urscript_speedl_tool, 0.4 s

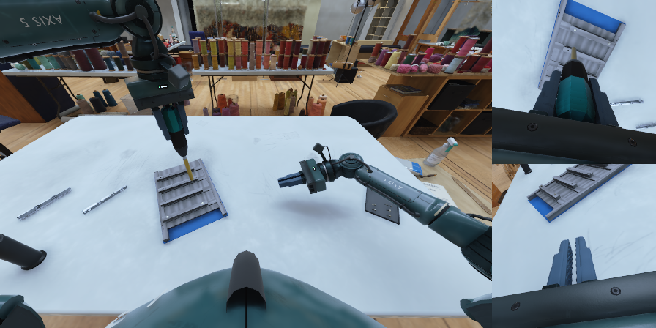R 121 410 364, -93 36 0, 4 11 99, 7. L -168 204 345, 1 100 0, -83 1 -56, 33. Base. Head 0 42. Camera 490, 0 67 74, 100 0 0

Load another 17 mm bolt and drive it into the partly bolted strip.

speedl(in_tool([-0.098, 0.007, -0.207, -0.11, -0.64, 0.22]), a=5) # right
rq_move(235) # right
speedl(in_tool([-0.086, 0.184, 0.070, 0.00, 0.00, 0.00]), a=5) # left
rq_move(254) # left
set_base([0.000, 0.000, 0.000])
set_head([0.00, 0.00])
